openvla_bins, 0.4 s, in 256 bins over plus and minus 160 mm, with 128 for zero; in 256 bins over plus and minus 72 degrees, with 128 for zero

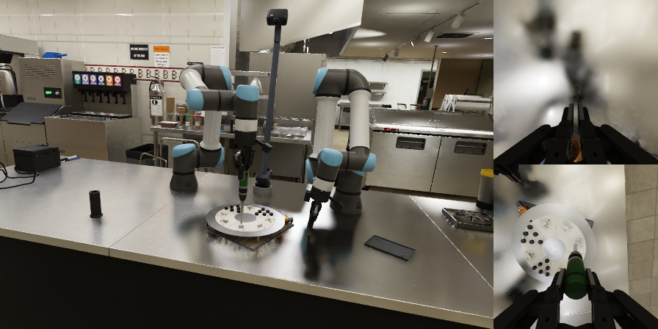R -11 29 1044, -5 97 24, -42 20 -89, 30. L 256 228 1178, -22 94 28, -24 22 -95, 6. Camera 532, 5 -97 -25

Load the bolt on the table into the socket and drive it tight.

127 133 129 128 128 128 0 127 135 130 128 128 128 24
